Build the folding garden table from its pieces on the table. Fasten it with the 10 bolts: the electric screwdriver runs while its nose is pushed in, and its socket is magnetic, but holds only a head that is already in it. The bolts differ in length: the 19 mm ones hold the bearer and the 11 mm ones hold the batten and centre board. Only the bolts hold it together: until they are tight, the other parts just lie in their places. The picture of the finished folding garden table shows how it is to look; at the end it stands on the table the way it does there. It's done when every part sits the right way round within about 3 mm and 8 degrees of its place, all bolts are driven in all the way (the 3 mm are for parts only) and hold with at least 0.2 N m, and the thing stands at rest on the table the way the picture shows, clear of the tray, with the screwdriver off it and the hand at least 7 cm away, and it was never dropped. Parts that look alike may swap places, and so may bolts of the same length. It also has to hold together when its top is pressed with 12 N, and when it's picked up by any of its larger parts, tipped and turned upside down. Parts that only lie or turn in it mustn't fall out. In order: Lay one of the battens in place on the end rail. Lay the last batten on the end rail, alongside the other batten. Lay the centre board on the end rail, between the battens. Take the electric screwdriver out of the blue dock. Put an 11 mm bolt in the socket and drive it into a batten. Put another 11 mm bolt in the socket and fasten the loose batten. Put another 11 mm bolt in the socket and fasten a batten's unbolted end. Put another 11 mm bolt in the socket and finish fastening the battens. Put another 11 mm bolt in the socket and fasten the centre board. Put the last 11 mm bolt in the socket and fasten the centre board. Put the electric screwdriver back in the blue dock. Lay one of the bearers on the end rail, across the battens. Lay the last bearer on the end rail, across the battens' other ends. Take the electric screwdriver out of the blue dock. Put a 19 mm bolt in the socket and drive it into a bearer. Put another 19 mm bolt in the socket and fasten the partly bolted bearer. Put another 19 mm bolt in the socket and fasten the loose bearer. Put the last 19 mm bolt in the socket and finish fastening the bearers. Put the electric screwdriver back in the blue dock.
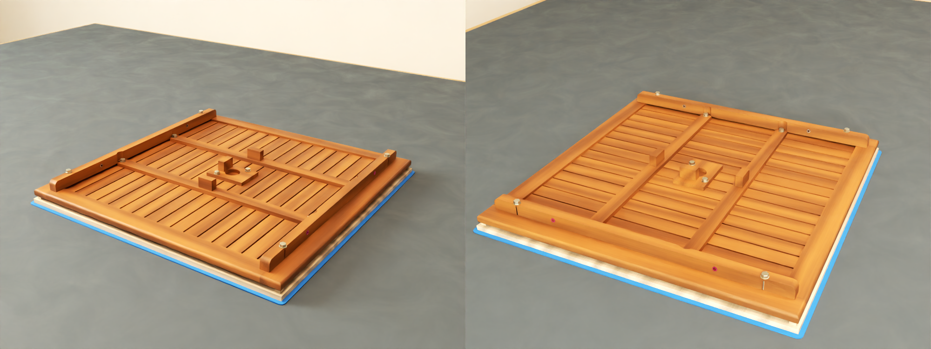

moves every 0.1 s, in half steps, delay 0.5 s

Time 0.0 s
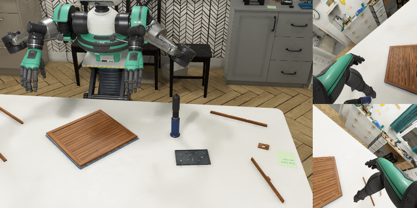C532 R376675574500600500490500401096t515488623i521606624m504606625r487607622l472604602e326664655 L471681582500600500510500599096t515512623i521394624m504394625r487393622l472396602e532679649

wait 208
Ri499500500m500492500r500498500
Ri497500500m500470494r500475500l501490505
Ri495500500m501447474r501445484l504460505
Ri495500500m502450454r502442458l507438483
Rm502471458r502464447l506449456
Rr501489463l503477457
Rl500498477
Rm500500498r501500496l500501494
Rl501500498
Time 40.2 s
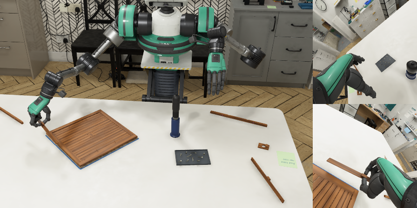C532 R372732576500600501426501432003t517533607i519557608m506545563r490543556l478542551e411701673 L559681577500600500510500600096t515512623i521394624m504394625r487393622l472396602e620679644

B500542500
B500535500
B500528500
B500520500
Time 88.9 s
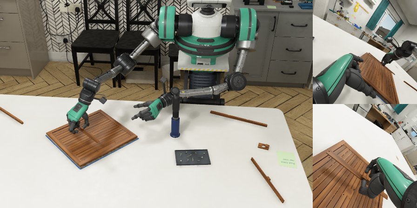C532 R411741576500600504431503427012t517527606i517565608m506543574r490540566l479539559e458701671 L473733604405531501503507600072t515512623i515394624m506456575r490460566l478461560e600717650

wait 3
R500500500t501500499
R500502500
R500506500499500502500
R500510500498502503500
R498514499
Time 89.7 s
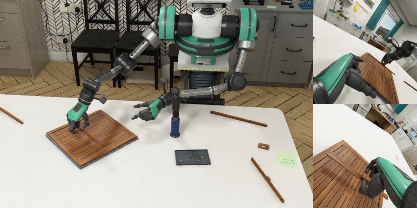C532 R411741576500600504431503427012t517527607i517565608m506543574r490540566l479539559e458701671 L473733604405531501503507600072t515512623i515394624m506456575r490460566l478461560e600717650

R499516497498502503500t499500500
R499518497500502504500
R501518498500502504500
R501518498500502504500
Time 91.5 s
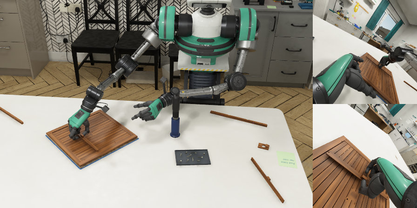C532 R410749575494600503429498429012t517527607i517565608m506543574r490540566l479539559e460704671 L473733604405531501503507600072t515512623i515394624m506456575r490460566l478461560e600717650

Rt500501500
hold
hold
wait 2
Rt500500501
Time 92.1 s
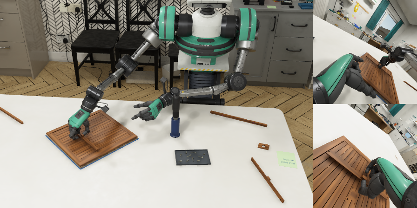C532 R410749575494600503429497429013t517527606i517565608m506543574r490540566l479539559e460704672 L473733604405531501503507600072t515512623i515394624m506456575r490460566l478461560e600717650

hold
hold
hold
hold
hold
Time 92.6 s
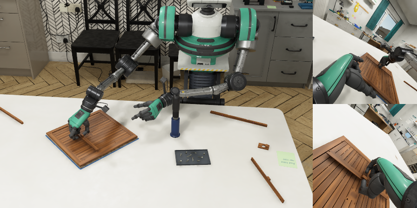C532 R410749575494600503429497429012t517528606i517565608m506543574r490540566l479539559e460704672 L473733604405531501503507600072t515512623i515394624m506456575r490460566l478461560e600717650

Rt500499499
hold
hold
hold
hold
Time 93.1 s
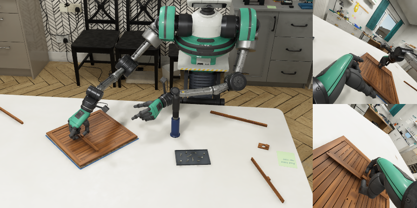C532 R410749575494600503429497429012t517528607i517565608m506543574r490540566l479539559e460704672 L473733604405531501503507600072t515512623i515394624m506456575r490460566l478461560e600717650

hold
R500500500
R499502502
R499504502t500501500
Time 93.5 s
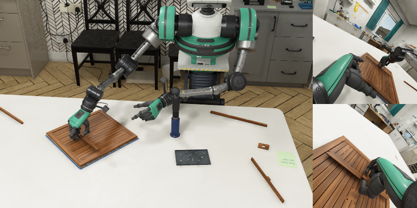C532 R410749575494600503429497429012t517527606i517565608m506543574r490540566l479539559e460704672 L473733604405531501503507600072t515512623i515394624m506456575r490460566l478461560e600717650

R499506502503500499500
R500506500
hold
R502502501
hold
R500502500t500499501
R500502500
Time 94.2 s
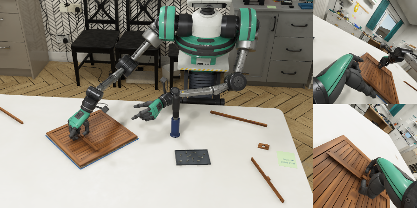C532 R410750576494600503429498429012t517527606i517565608m506543574r490540566l479539559e460704671 L473733604405531501503507600072t515512623i515394624m506456575r490460566l478461560e600717650

hold
R502500501
R501500503
hold
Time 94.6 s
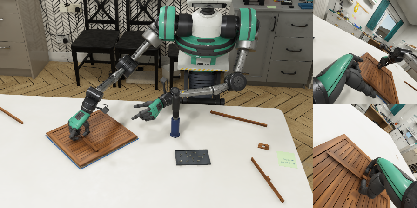C532 R410751576494600504429499429011t517528606i517565608m506543574r490540566l479539559e460704671 L473733604405531501503507600072t515512623i515394624m506456575r490460566l478461560e600717650

R499500502t499500500
hold
R498500499
Rt499499499
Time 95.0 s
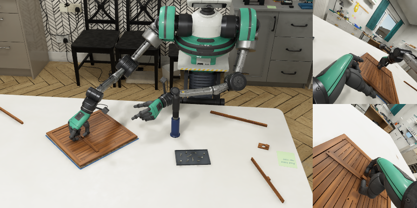C532 R410751576494600504429499429012t517527607i517565608m506543574r490540566l479539559e460704671 L473733604405531501503507600072t515512623i515394624m506456575r490460566l478461560e600717650

R501500498
hold
R503500499
R502500501
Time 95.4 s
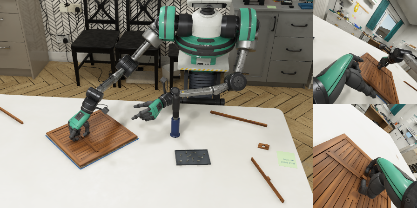C532 R410751576494600504429499429012t518527607i517565608m506543574r490540566l479539559e460704671 L473733604405531501503507600072t515512623i515394624m506456575r490460566l478461560e600717650

R501500503t500501500
hold
R499500502t500500501
Rt500500501
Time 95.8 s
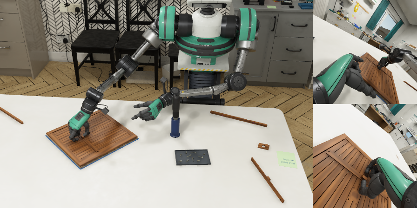C532 R410751575494600504429499429013t517527606i517565608m506543574r490540566l479539559e460704671 L473733604405531501503507600072t515512623i515394624m506456575r490460566l478461560e600717650

hold
hold
hold
hold
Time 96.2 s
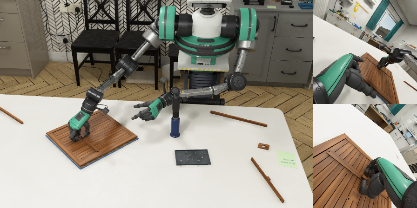C532 R410752576494600504429499429012t517527606i517565608m506543574r490540566l479539559e460704671 L473733604405531501503507600072t515512623i515394624m506456575r490460566l478461560e600717650

hold
Rt500499501
hold
hold
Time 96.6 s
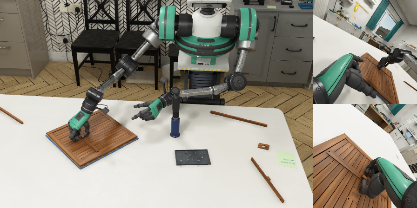C532 R410751576494600504429499429011t517528606i517565608m506543574r490540566l479539559e460704671 L473733604405531501503507600072t515512623i515394624m506456575r490460566l478461560e600717650

hold
hold
hold
Rt500498501
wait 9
Rt499498501
hold
hold
hold
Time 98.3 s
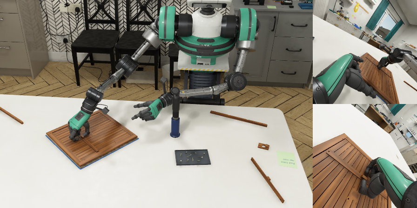C532 R410751576494600504429499429012t517527606i517565608m506543574r490540566l479539559e460704671 L473733604405531501503507600072t515512623i515394624m506456575r490460566l478461560e600717650

hold
hold
Rt500498501
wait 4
Rt500498500
hold
hold
R500500500
Rt499499500
hold
Rt499500500
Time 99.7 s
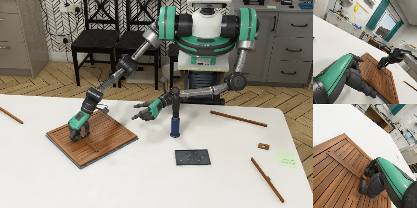C532 R410751576494600504429499429012t517527606i517565608m506543574r490540566l479539559e460704671 L473733604405531501503507600072t515512623i515394624m506456575r490460566l478461560e600717650

hold
hold
Rt500499500
hold
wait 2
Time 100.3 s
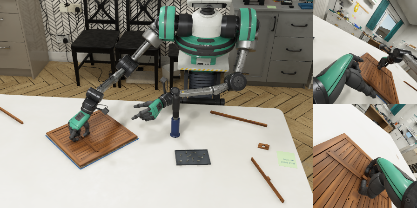C532 R410752576494600504429499429012t517527605i517565608m506543574r490540566l479539559e460704671 L473733604405531501503507600072t515512623i515394624m506456575r490460566l478461560e600717650

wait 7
R501498503
R502498504
R502498504
R504500505
Rt499499500
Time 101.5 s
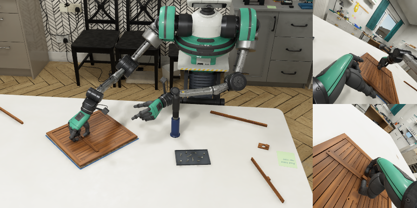C532 R410752576494600504429499429013t517526605i517565608m506543574r490540566l479539559e460704671 L473733604405531501503507600072t515512623i515394624m506456575r490460566l478461560e600717650

R505500503
R503498502
R502498504
R501498503
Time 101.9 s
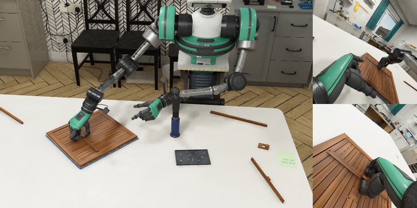C532 R410752576494600504429499429013t517526605i517565608m506543574r490540566l479539559e460704672 L473733604405531501503507600072t515512623i515394624m506456575r490460566l478461560e600717650

Rt499499500
R501498503
hold
hold
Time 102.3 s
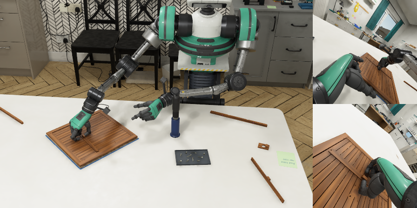C532 R411752577494600504429499429013t517526605i517565608m506543574r490540566l479539559e460705672 L473733604405531501503507600072t515512623i515394624m506456575r490460566l478461560e600717650

hold
hold
hold
Rt499499500
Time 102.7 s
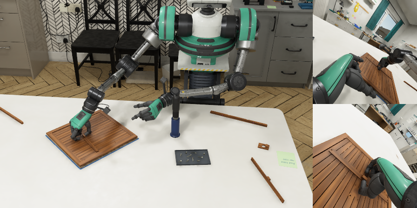C532 R411751577494600504429498429014t517525605i517565608m506543574r490540566l479539559e460705673 L473733604405531501503507600072t515512623i515394624m506456575r490460566l478461560e600717650

hold
hold
hold
hold
Rt498499500
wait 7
Rt498499500
hold
hold
hold
hold
Rt498499500
hold
hold
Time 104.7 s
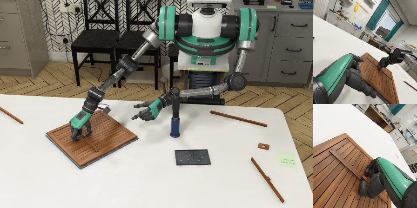C532 R411751577494600504429499429015t517524605i517565608m506543574r490540566l479539559e460705673 L473733604405531501503507600072t515512623i515394624m506456575r490460566l478461560e600717650

Rt499499500
hold
Rt500499500
hold
hold
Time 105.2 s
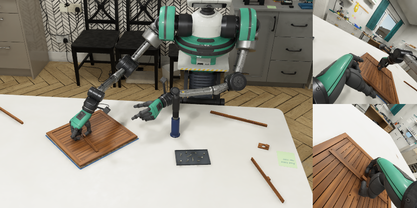C532 R411751577494600504429499429016t516523605i517565608m506543574r490540566l479539559e460705673 L473733604405531501503507600072t515512623i515394624m506456575r490460566l478461560e600717650

Rt501499500
hold
hold
hold
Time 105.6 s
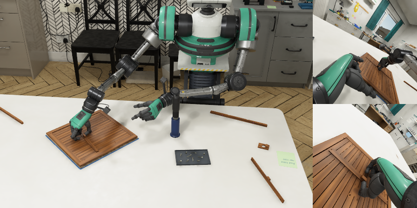C532 R411751577494600504429499429016t516523605i517565608m506543574r490540566l479539559e460705673 L473733604405531501503507600072t515512623i515394624m506456575r490460566l478461560e600717650

hold
hold
hold
hold
hold
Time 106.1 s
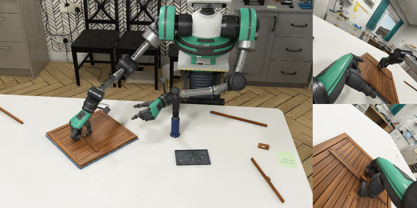C532 R411751577494600504429499429017t517522605i517565608m506543574r490540566l479539559e460705673 L473733604405531501503507600072t515512623i515394624m506456575r490460566l478461560e600717650

hold
hold
hold
hold
Rt501500500
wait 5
R500498500
R500494500
R500490500
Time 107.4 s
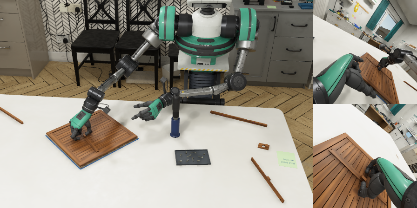C532 R411751577494600504429499429018t517522605i517565608m506543574r490540566l479539559e460705673 L473733604405531501503507600072t515512623i515394624m506456575r490460566l478461560e600717650

R500488500
R500492500
R501494498
hold
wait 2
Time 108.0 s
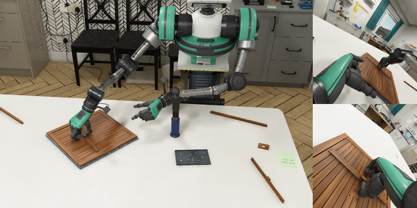C532 R411751577494600504429499429018t517522605i517565608m506543574r490540566l479539559e460705673 L473733604405531501503507600072t515512623i515394624m506456575r490460566l478461560e600717650

hold
hold
hold
hold
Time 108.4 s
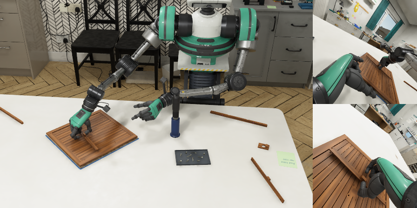C532 R411749577494600504429499429018t517522605i517565608m506543574r490540566l479539559e460705673 L473733604405531501503507600072t515512623i515394624m506456575r490460566l478461560e600717650

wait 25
R498500499500496500500
R497500498502494501500
R493498496502490504500
R490496493502486504500
R490496493502486504500
R493496496501490503500
R498500499
hold
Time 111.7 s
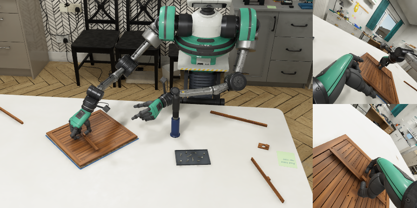C532 R411750576494600504431499427018t517522605i517565608m506543574r490540566l479539559e460704673 L473733604405531501503507600072t515512623i515394624m506456575r490460566l478461560e600717650

hold
hold
hold
hold
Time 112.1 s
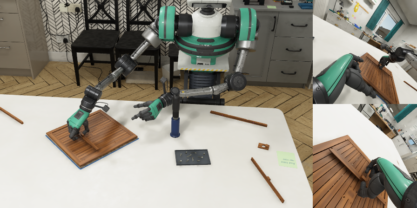C532 R409749575491599505438498422018t517522605i517565608m506543574r490540566l479539559e459703672 L473733604405531501503507600072t515512623i515394624m506456575r490460566l478461560e600717650

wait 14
Rt501500500
hold
hold
hold
hold
Rt499500500
hold
hold
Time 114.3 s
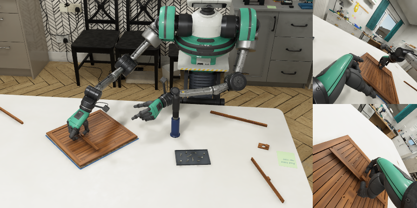C532 R409749575491599505438498422018t518522605i517565608m506543574r490540566l479539559e459703672 L473733604405531501503507600072t515512623i515394624m506456575r490460566l478461560e600717650

hold
hold
hold
hold
hold
